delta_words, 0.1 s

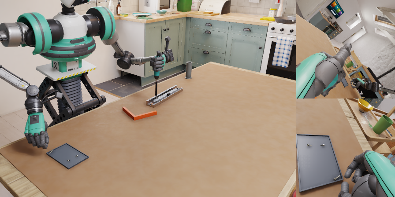R -398 629 937, 16 99 2, 16 0 -99, 1, tips 18 35 107, 18 59 108, 7 44 74, -10 40 66, -21 39 60. L -3 404 1397, -90 -4 -44, -44 1 90, 0, tips 65 -96 79, 21 -45 81, 5 -43 81, -11 -37 77, -29 -51 77. Base. Camera 658, 0 41 91, 100 -1 0

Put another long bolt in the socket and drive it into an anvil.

R right 0 close 1t500500500i500500500m500500500r500500500l500500500 L up 1 tipaway 0t500500500i500499498m500500496r500499496l500500500
